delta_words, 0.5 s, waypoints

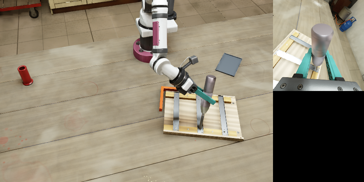R 275 761 652, 80 58 -14, 12 -38 -92, 36. Camera 1668, 0 74 67, 100 0 0

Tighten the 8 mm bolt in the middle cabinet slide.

R left 8 up 12 near 38 tipaway 15 tipright 3 close 36
